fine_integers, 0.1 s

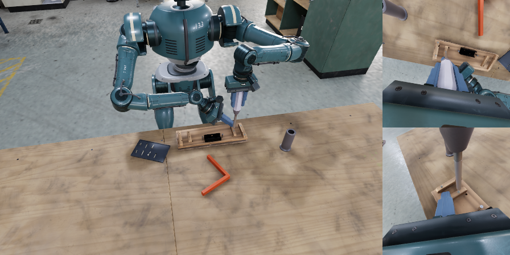R 377 163 54, 31 75 -58, 92 -39 0, 0. L 413 164 199, -1 -1 -100, 0 -100 1, 29. Base. Camera 1138 -128 819, -70 10 -70, 16 99 -2
37736,16322,5352,-20117,-13370,-10357,0,41254,16426,19943,31337,-40,-103,2920,0,0,0

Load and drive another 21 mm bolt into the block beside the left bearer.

37907,16062,6166,-20154,-13598,-10283,0,42323,15460,20535,30363,-44,-25,33,4,-4,-1
